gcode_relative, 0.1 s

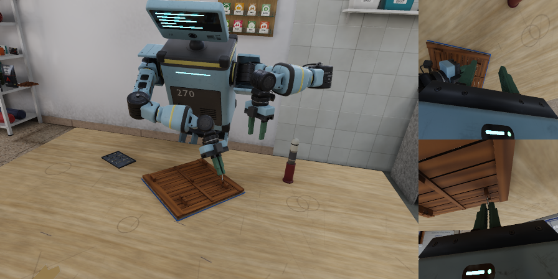R 444 218 74, 37 44 -82, -76 65 1, 6. L 401 339 244, 1 0 -100, 65 76 0, 50. Base. Camera 1386 384 646, -89 -21 -41, -25 97 4

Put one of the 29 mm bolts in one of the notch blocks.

T1 G91 G1 X-0.6 Y0.5 Z-1.4 A0.0 B0.0 C0.0 S0.0
